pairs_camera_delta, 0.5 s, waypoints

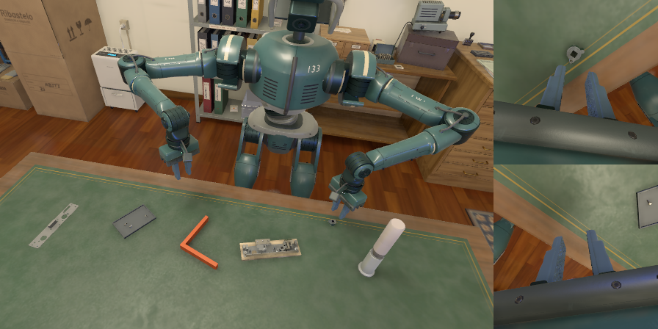R -208 28 933, -5 74 67, -76 41 -50, 29. L 306 155 953, -6 73 68, -48 -62 63, 27. Base. Camera 796, 6 -73 -68

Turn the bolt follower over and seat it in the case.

R: position x=+0 y=+0 z=+0 | L: position x=-11 y=+14 z=-4 rotation rx=-1.7 ry=+22.7 rz=+20.9
